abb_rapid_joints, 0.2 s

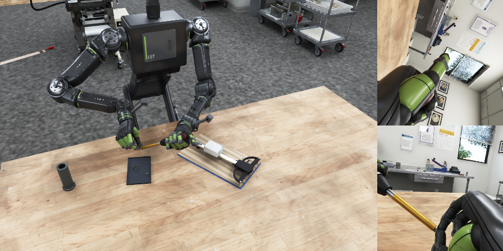R joints 38 58 -66 120 -22 -64 123, 543 -239 109, 71 24 -66, 67 -52 53, 0, tips 18 42 105, 19 54 107, 7 45 63, -10 43 56, -22 42 51. L joints 43 -6 -44 59 41 15 136, 651 -133 251, 30 -57 77, -86 18 47, 0, tips 66 -95 79, 22 -40 76, 5 -33 68, -11 -32 68, -29 -46 76. Torso joints 359. Base. Camera 1402 -387 907, -73 30 -62, 38 93 1
T_ROB_R: MoveAbsJ [38.3,57.9,-66.2,119.7,-22.5,-64.4,123.4], vmax, fine, tool0;
T_ROB_R: g_MoveTo 0.0;
T_ROB_R: Set_thumb [18.1,41.5,105.3];
T_ROB_R: Set_index [18.9,53.8,107.1];
T_ROB_R: Set_middle [6.6,44.7,62.6];
T_ROB_R: Set_ring [-9.8,42.6,55.8];
T_ROB_R: Set_little [-21.8,41.8,50.8];
T_ROB_L: MoveAbsJ [43.4,-6.2,-44.3,58.6,40.8,14.5,136.1], vmax, fine, tool0;
T_ROB_L: g_MoveTo 0.0;
T_ROB_L: Set_thumb [66.2,-94.6,79.0];
T_ROB_L: Set_index [21.9,-39.6,76.4];
T_ROB_L: Set_middle [4.8,-32.9,68.3];
T_ROB_L: Set_ring [-11.0,-32.4,67.7];
T_ROB_L: Set_little [-28.7,-46.0,75.7];
Set_torso [358.8];
Set_base [0.0,0.0,0.0];

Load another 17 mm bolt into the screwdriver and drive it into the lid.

T_ROB_R: MoveAbsJ [38.4,57.8,-66.1,119.6,-22.4,-64.5,123.4], vmax, fine, tool0;
T_ROB_R: Set_thumb [17.8,45.5,103.3];
T_ROB_R: Set_index [20.0,48.8,104.0];
T_ROB_R: Set_middle [6.6,44.5,63.3];
T_ROB_R: Set_ring [-9.9,42.8,55.6];
T_ROB_R: Set_little [-21.3,41.3,51.1];
T_ROB_L: MoveAbsJ [43.3,-6.2,-44.0,58.8,40.9,14.1,135.9], vmax, fine, tool0;
T_ROB_L: Set_thumb [64.0,-95.8,80.3];
T_ROB_L: Set_index [22.2,-39.8,72.5];
T_ROB_L: Set_middle [4.8,-34.4,64.1];
T_ROB_L: Set_ring [-11.0,-33.9,64.4];
T_ROB_L: Set_little [-28.9,-46.6,74.6];
Set_base [-0.1,-0.2,0.0];
